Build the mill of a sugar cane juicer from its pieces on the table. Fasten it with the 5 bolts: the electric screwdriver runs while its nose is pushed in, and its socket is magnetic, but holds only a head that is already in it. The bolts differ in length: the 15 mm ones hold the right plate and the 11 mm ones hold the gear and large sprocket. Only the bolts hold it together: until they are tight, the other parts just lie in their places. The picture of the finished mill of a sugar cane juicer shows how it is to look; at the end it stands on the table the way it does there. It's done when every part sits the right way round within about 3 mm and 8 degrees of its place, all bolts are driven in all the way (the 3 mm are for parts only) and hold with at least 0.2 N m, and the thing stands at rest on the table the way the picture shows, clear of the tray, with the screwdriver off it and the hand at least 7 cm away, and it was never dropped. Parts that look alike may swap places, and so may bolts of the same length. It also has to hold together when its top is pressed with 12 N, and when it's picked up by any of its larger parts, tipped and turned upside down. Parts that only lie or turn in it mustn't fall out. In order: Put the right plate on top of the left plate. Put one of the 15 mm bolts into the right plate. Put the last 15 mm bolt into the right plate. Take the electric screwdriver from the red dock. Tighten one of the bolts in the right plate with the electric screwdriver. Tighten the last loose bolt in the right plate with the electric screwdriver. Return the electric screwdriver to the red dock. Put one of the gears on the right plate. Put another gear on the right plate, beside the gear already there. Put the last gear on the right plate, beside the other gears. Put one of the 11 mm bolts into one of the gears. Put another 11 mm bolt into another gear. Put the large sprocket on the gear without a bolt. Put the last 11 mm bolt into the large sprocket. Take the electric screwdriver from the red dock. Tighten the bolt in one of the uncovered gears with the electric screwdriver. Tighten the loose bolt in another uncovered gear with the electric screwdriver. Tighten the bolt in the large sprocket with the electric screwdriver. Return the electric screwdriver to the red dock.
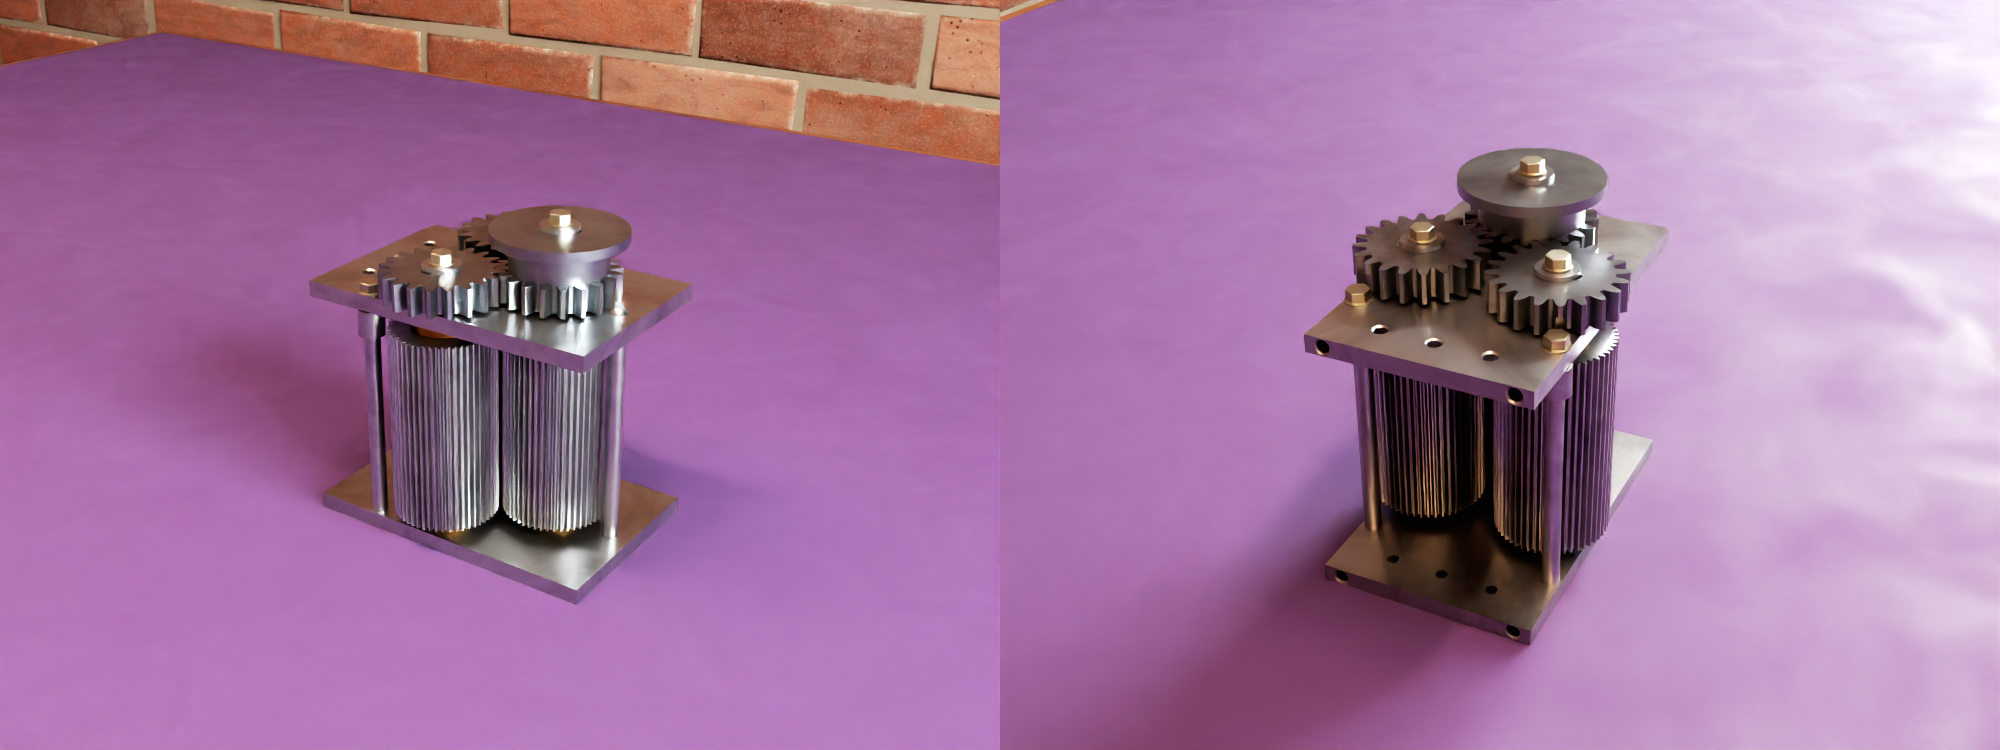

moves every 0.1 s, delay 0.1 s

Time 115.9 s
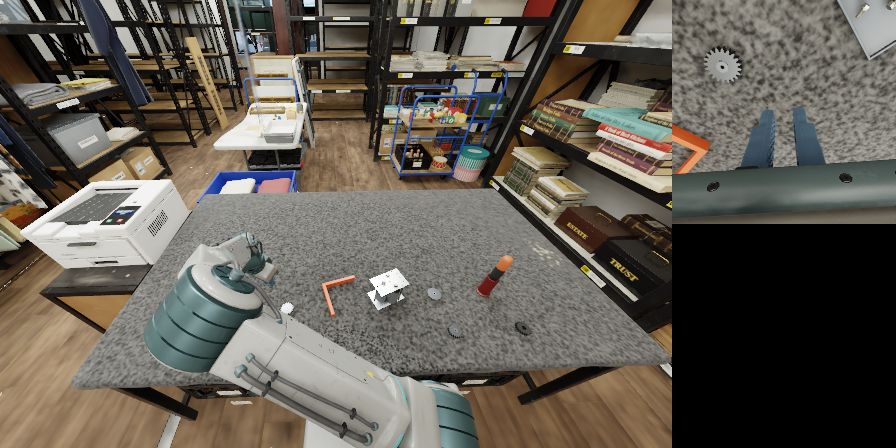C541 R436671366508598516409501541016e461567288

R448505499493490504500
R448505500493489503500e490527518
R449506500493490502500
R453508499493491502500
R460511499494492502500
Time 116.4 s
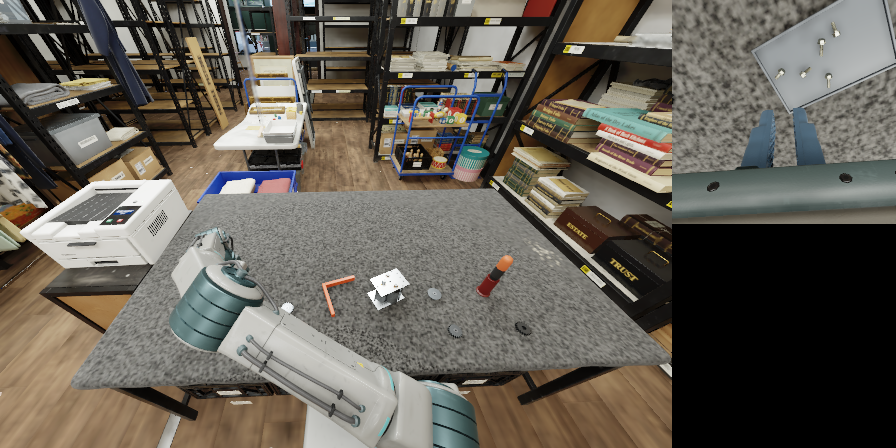C541 R412673366503600505403501525016e457578295

R471517500496494502500
R480521500497497502500
R490520501499499501500
R497515501
R500508500
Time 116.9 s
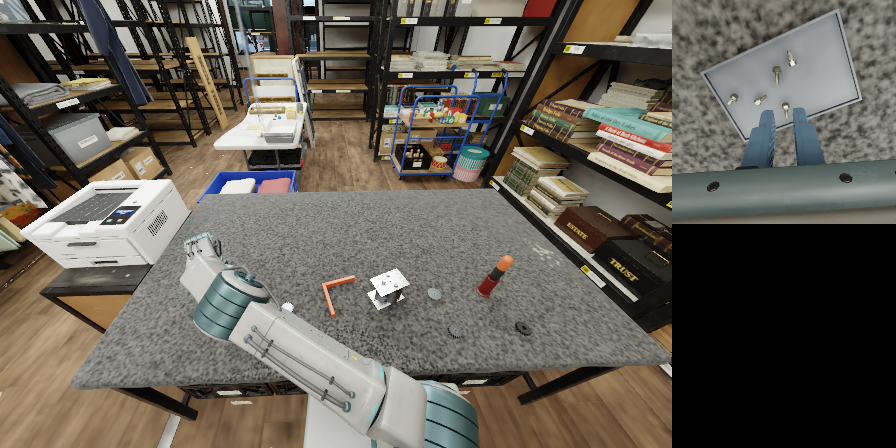C541 R401682366501600500402501518016e454592303

hold
hold
hold
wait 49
R499503500
R497508500499500500500
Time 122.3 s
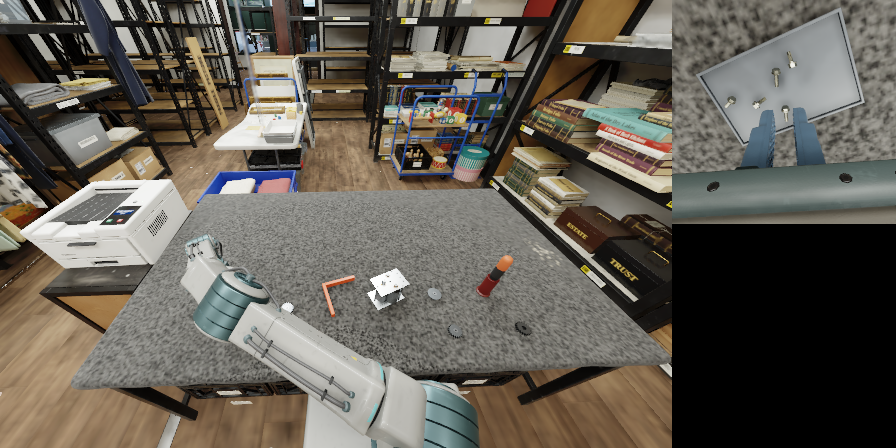C541 R401683366501600500402501518016e454594304

R497513500
R499516501
R500516500
R500515500
R500511500
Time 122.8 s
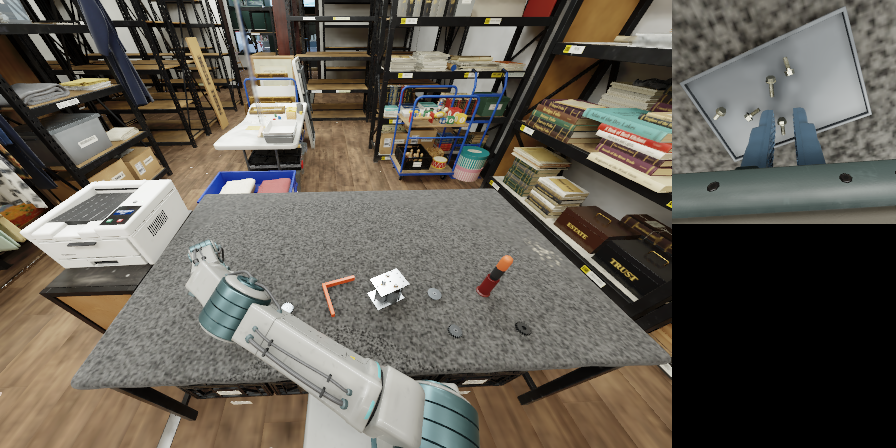C541 R400690366501600499402501518016e454598305

R500507500
R500503500
hold
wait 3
R500502500500500500484
hold
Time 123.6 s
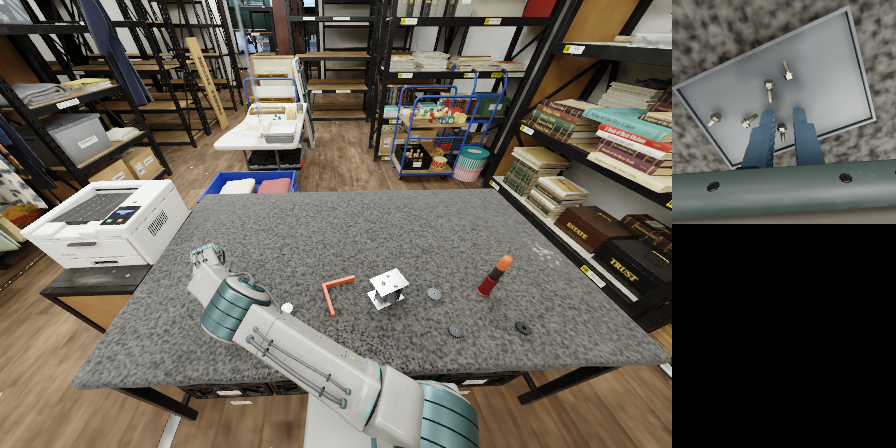C541 R400692366500600500402501518015e453600306

hold
hold
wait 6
Re511490517
hold
R501502500
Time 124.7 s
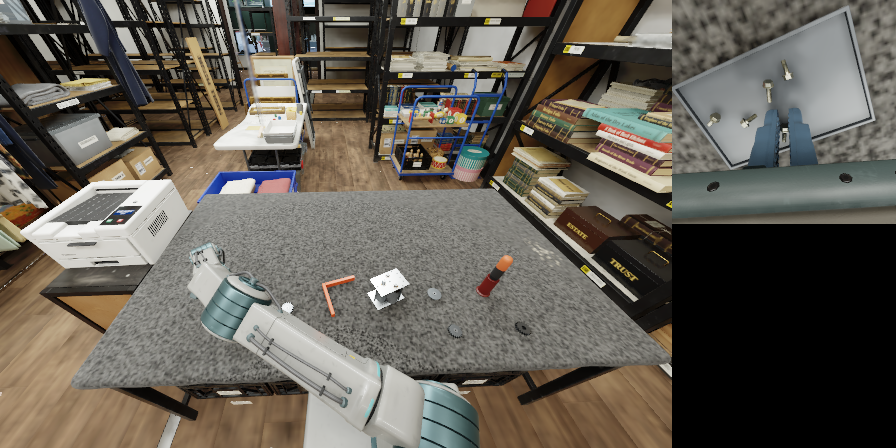C541 R400693366500600500402501518008e456598310

hold
hold
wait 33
R501500500
R501493500
R502484499
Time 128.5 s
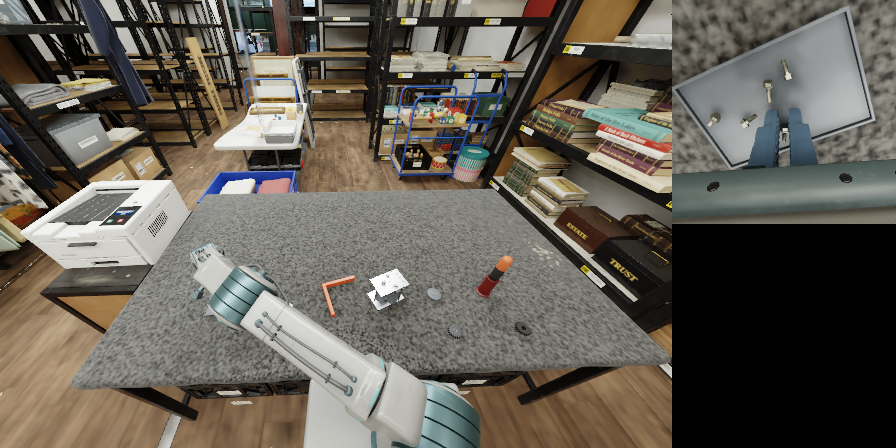C541 R400693366500600500402500518008e456598310

R506474499498502501500
R514472499496505501500
R527476500493509502500
R536482499491512503500
R543486500490514505500
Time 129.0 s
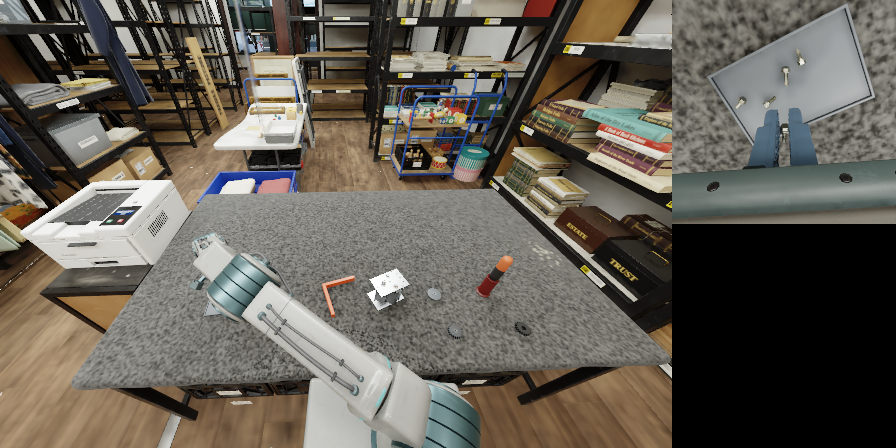C541 R405682366499600495403500525008e460586310

R547488501489516505500e527468512
R550490500488517506500
R552491499488517507500
R552491498489517508500
R552491498489517508500
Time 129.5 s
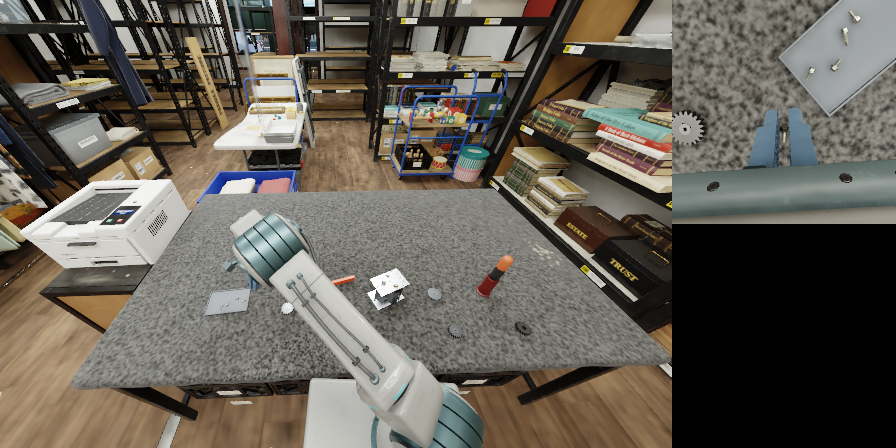C541 R432675365482596477416497554008e479566318

R552491499490516509500e537478513
R553492501491516510500
R553491502492517510500
R553490502492517510500
R550490501492516511500
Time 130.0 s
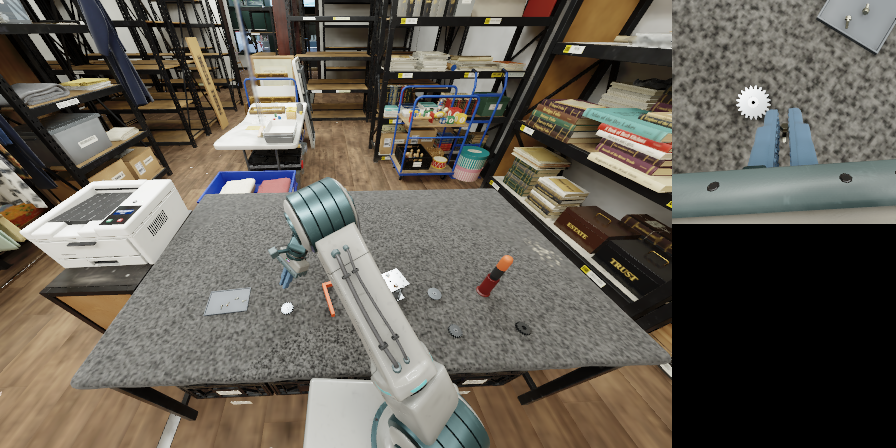C541 R456671365461587471434495575008e495557323

R548490501493516512500
R548489501494516512500e537491508
R548488501495516512500
R548488501496516512500
R549489501497516513500
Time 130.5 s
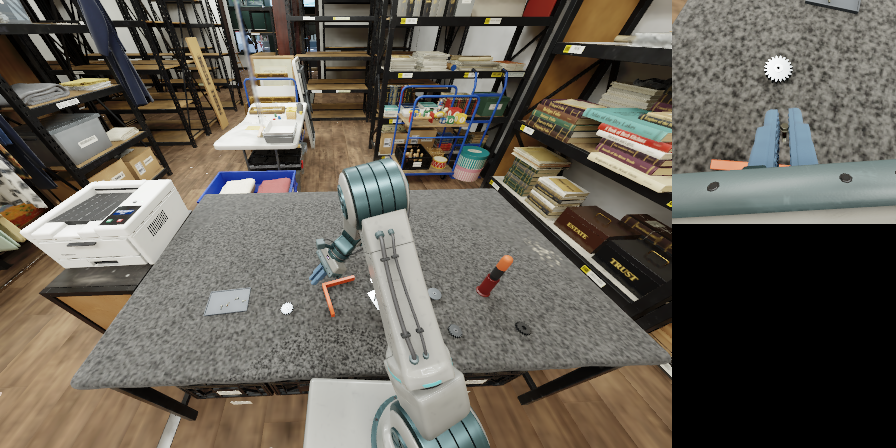C541 R481666366436573477459493591008e515551328

R550490499497516513500
R551490499498516513500
R552490500499516514500
R553490501500516514500e538506507
R553490500501516513500
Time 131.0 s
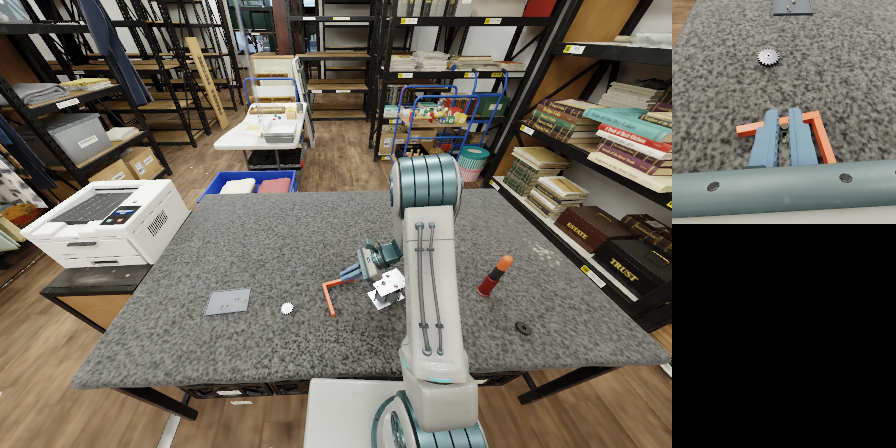C541 R506660366417555496489491599008e536550331

R553490498501516513500
R553489497502516513500
R552490497503516513500
R549491497504515512500
R547492498505515512500e537514501
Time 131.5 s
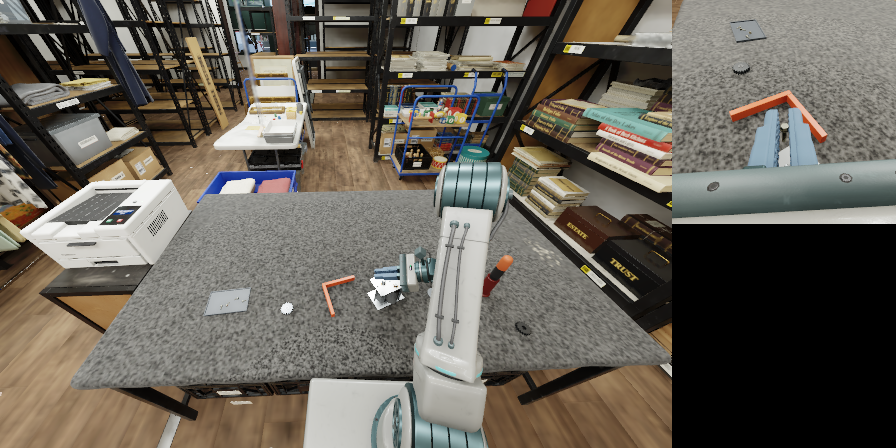C541 R533655365409535523520489597008e556554332

R542496497505513510500
R535501497504510508500
R524510498502507505500
R514519499501504503500
R506521500
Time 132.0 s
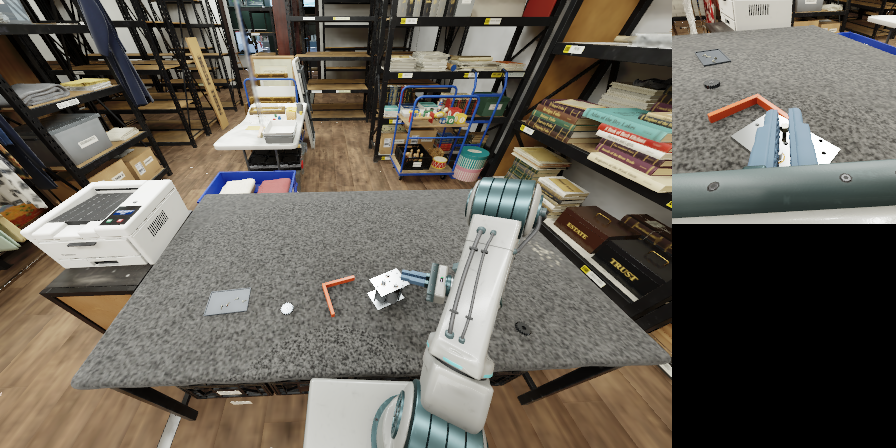C541 R553654364412518543541487590008e573562333

R502517500
R500509499
hold
hold
hold
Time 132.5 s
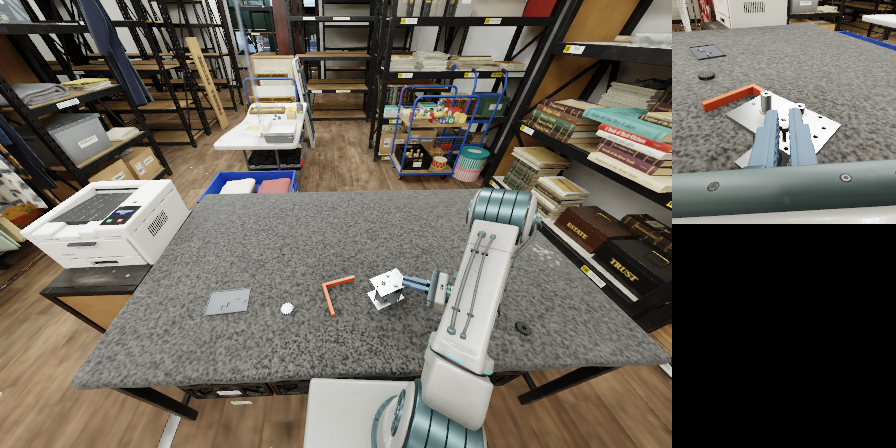C541 R555661363412517544543487589008e577569336

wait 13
R501501501
hold
R501501501
R501501501
R501502501
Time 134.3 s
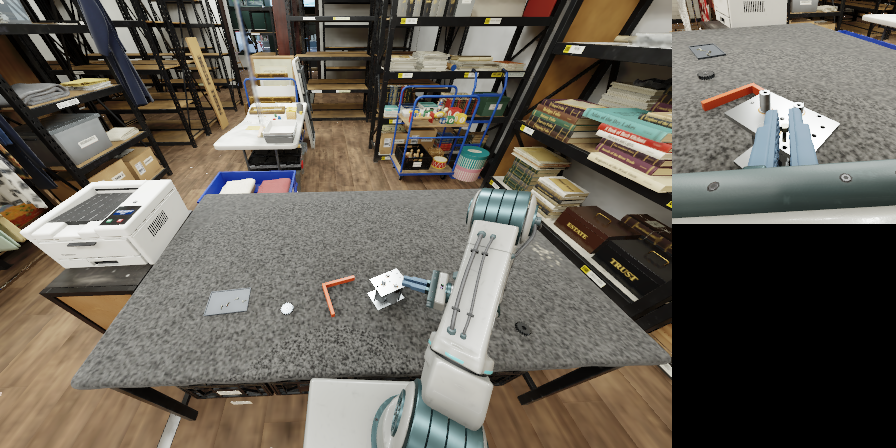C541 R555661364412517544543487590008e577569336

hold
R500502500
hold
R500502500
R500502500
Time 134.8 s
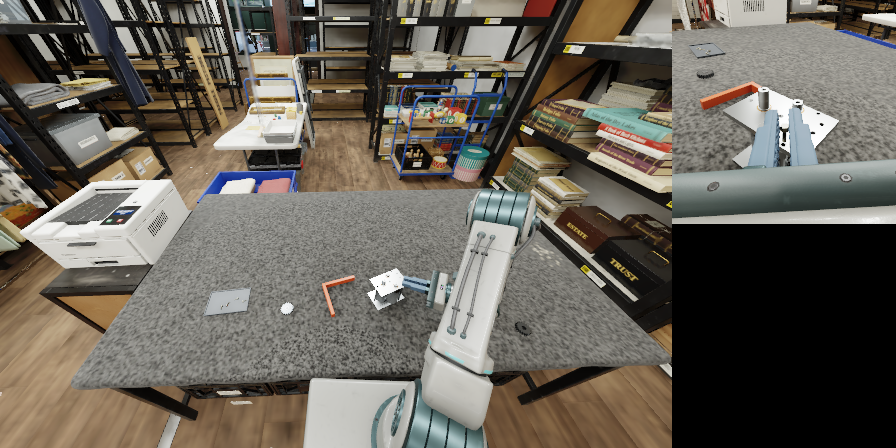C541 R555662364412517544543487590008e577570336

hold
R500502500
hold
R500502500
hold
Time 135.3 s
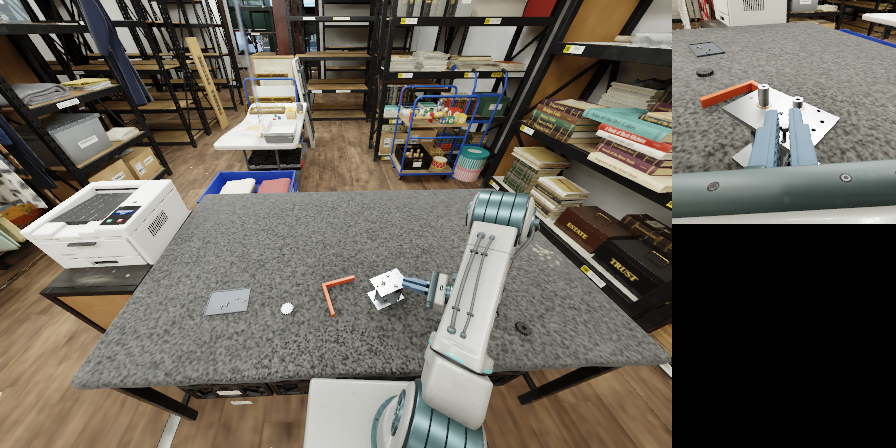C541 R555663364412517544543487590008e577571337

R500501500
R500501500
R500502500
R500502500
R500502500
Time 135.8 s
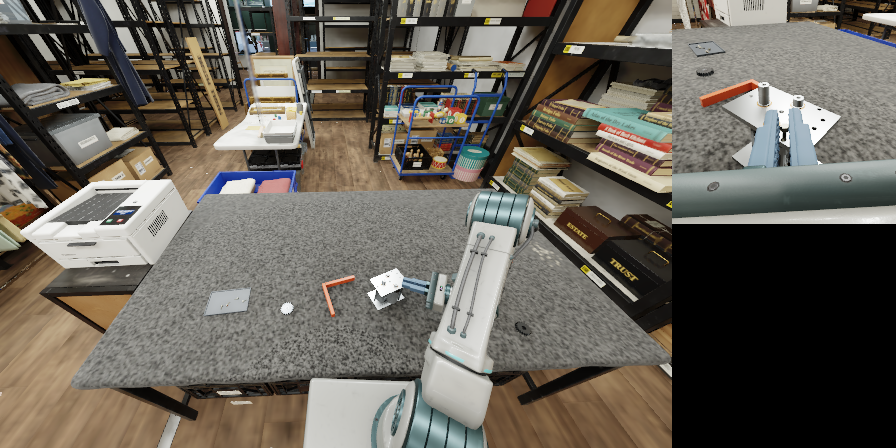C541 R555664364412517544543487590008e578571337

hold
R500501500
R500501500
R500502500
R500502500
hold
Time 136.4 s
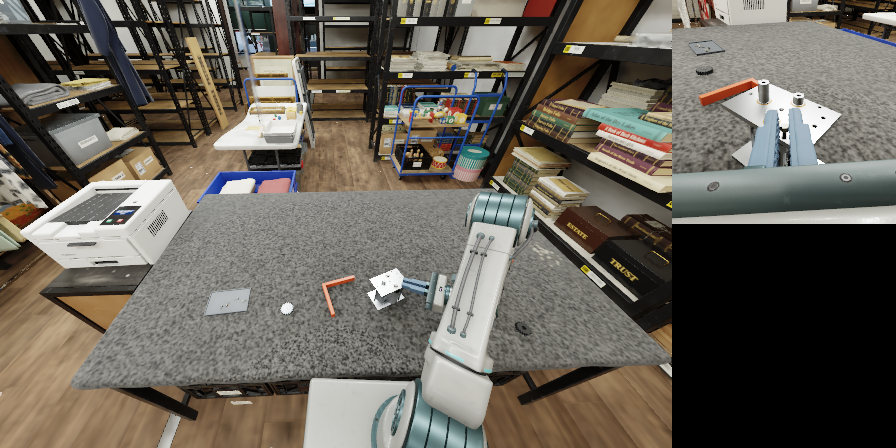C541 R555665364412517544543487590008e578572337

R500501500
R500502500
R500502500
R500502500
hold
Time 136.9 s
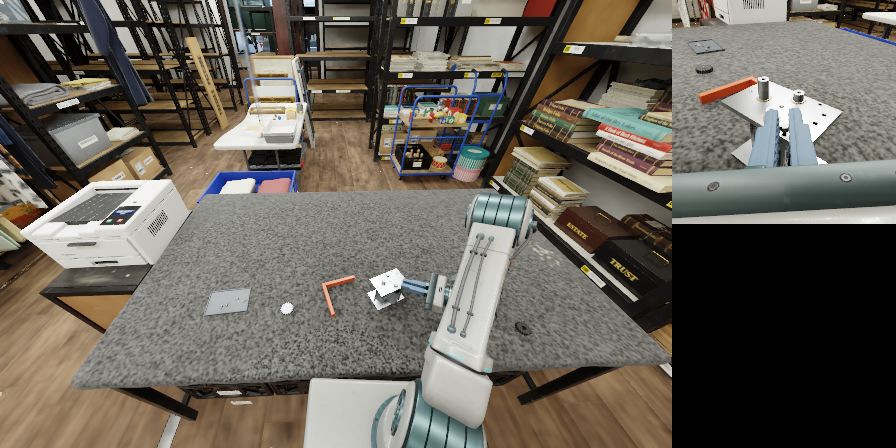C541 R555666364412517544543487590008e578573337

R500502500
hold
hold
R500502500500500500500
R500501500
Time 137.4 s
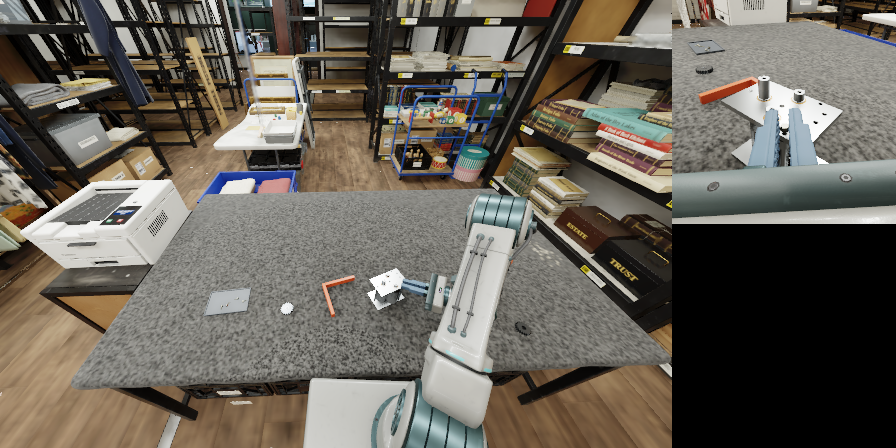C541 R555666364412516544543487589008e579573338

hold
hold
hold
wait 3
Re552490456
hold
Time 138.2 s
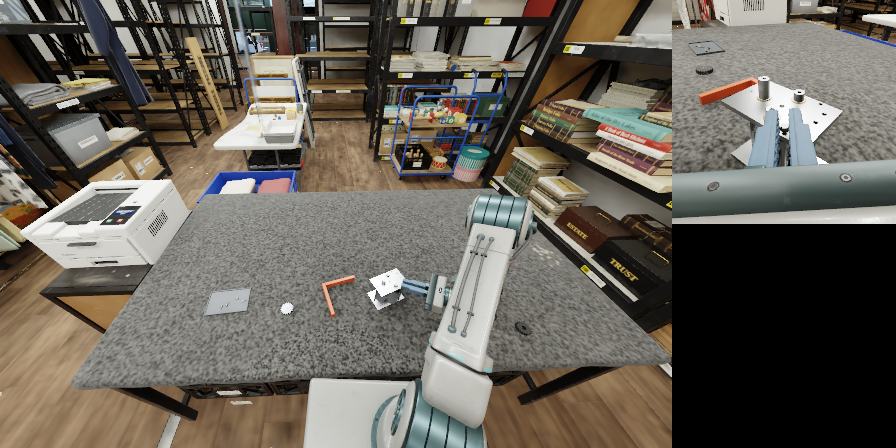C541 R555666364412516544543487590008e579573338

hold
hold
hold
hold
R501500500
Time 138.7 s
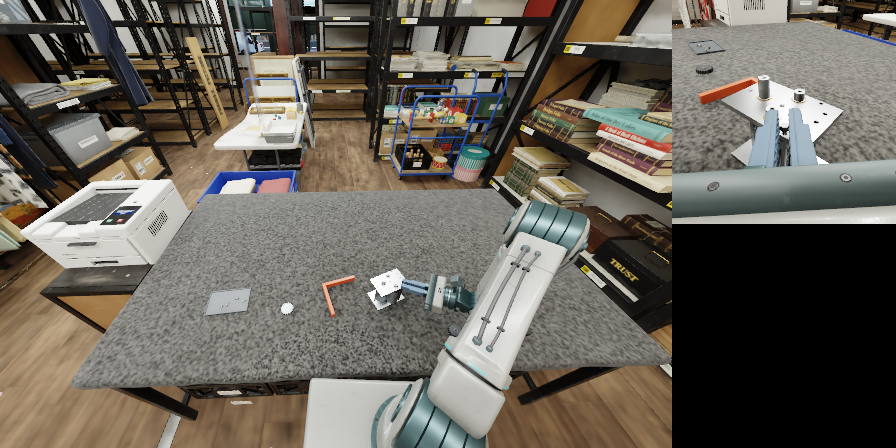C541 R555666364412516544543487590008e592571327

hold
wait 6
R501500500500500499514
R501500500500500499511
hold
hold
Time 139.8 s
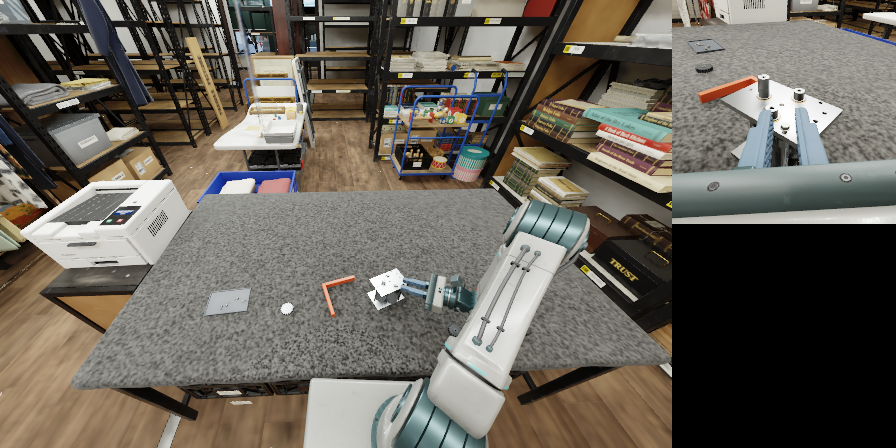C541 R555666364412517544543487590019e592571327

hold
R500499500
hold
hold
hold
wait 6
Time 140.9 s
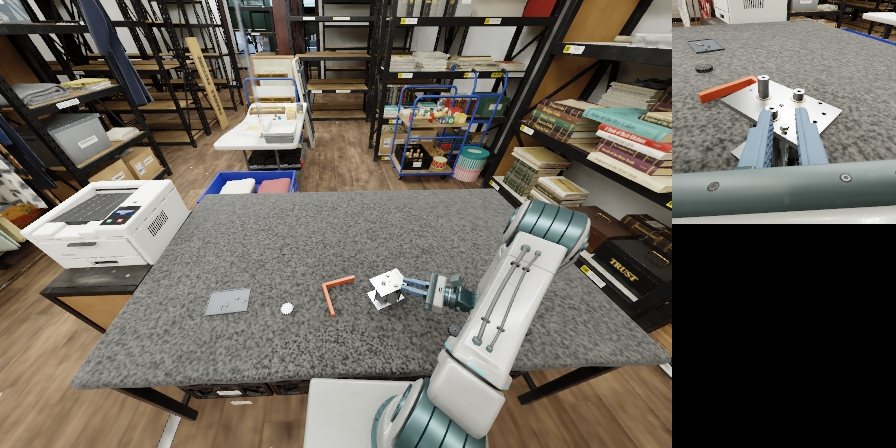C541 R555666364412517544543487590019e591570327

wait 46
R500497500
R502490500
R501483499500500500493
R496481499499498499500
R488484500498496497500
R478492502497493495500
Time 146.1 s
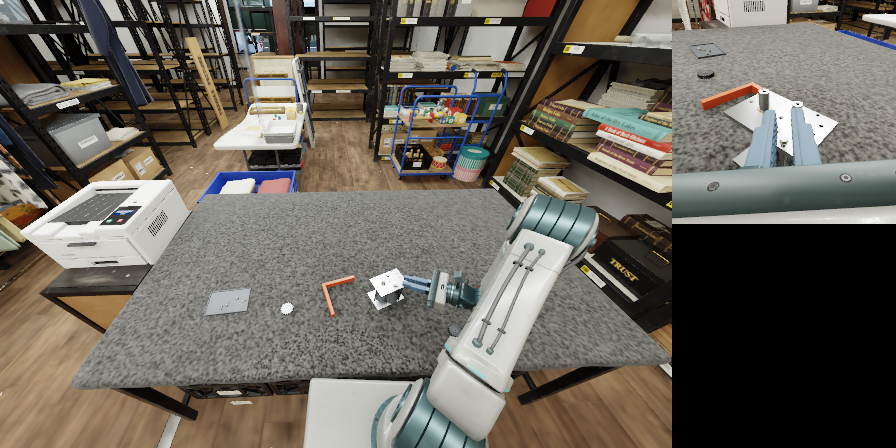C541 R555661364412517544542487590012e589565324

R468499503497491493500
R457504504496489491500
R450504504496487489500
R447504504496486488500
R447504504496485487500
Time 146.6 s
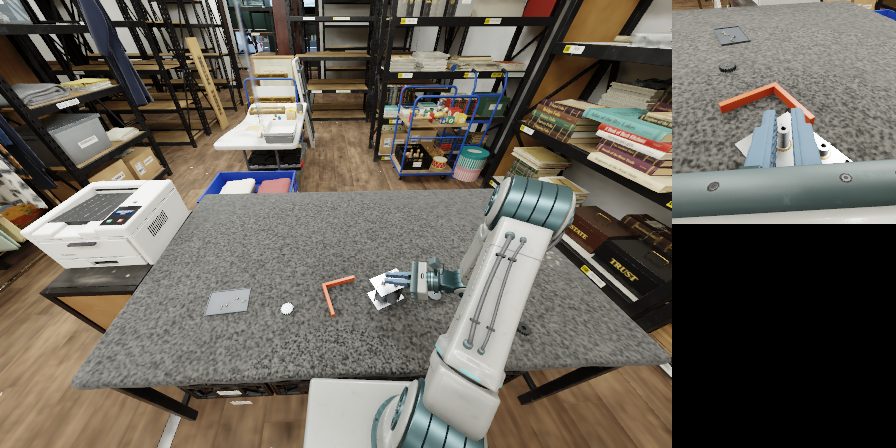C541 R537660365409532527524488596012e575557327

R447505503497485487500
R447506503498485487500
R448507501499485487500
R448508499500485486500
R447508496500485486500
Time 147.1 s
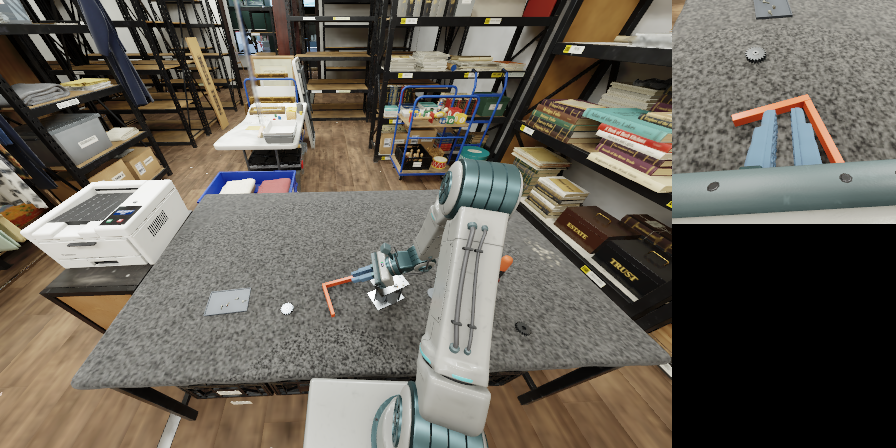C541 R508663367416555499493491599012e550551330

R447508494501485487500
R450507494502485487500
R451506494503485487500
R450506493504485487500
R448507492504485487500
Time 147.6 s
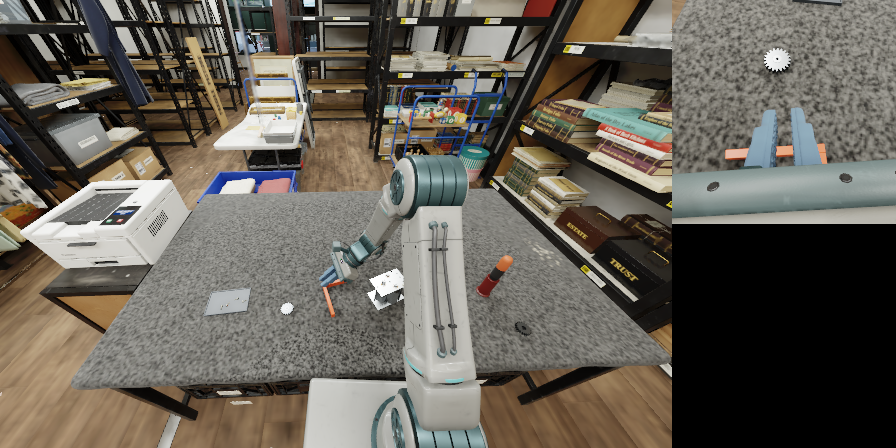C541 R481667364435573480464493593012e528550330

R449508492505484487500
R449508492506484488500
R450507492506485489500
R451506493507485489500
R451506494508485489500
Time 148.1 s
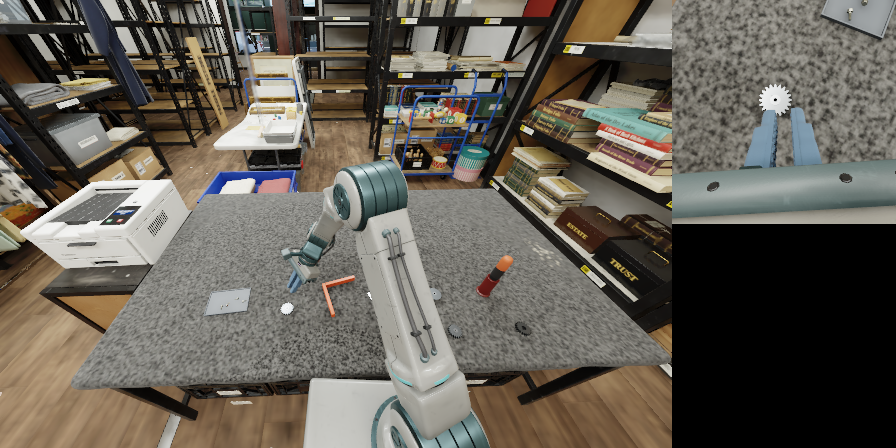C541 R458671360456586473441495581012e510552327

R451506494508484490500
R450507494509484490500
R449507495510485491500e452520480
R447506495510485491500
R448505497510484492500
